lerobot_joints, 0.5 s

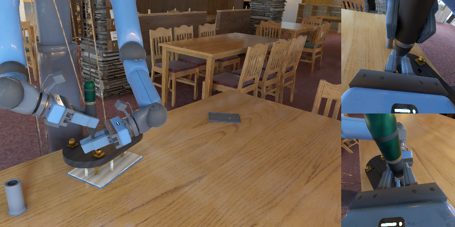R joints 12 13 92 64 -101 103, 526 -110 220, 10 87 -47, 99 -14 -5, 30. L joints -16 29 44 73 -82 78, 518 -128 139, -21 -93 -30, -98 20 4, 14. Torso joints 724. Base. Camera 1291 -403 573, -74 55 -38, 58 81 3
{"right_j1.pos": 12.0, "right_j2.pos": 12.9, "right_j3.pos": 91.5, "right_j4.pos": 63.7, "right_j5.pos": -101.4, "right_j6.pos": 103.3, "right_grip.pos": 31, "left_j1.pos": -15.9, "left_j2.pos": 29.3, "left_j3.pos": 44.5, "left_j4.pos": 73.5, "left_j5.pos": -82.2, "left_j6.pos": 77.9, "left_grip.pos": 15, "t1.pos": 724.4, "forward.pos": 0.0, "left.pos": 0.0, "turn_left.pos": 0.0}

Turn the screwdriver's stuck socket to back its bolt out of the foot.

{"right_j1.pos": 11.3, "right_j2.pos": 12.0, "right_j3.pos": 93.6, "right_j4.pos": 62.1, "right_j5.pos": -100.2, "right_j6.pos": 102.8, "right_grip.pos": 0, "left_j1.pos": -15.7, "left_j2.pos": 27.4, "left_j3.pos": 47.0, "left_j4.pos": 75.1, "left_j5.pos": -80.2, "left_j6.pos": 77.9, "left_grip.pos": 0, "t1.pos": 724.3, "forward.pos": 0.1, "left.pos": 0.0, "turn_left.pos": 0.0}
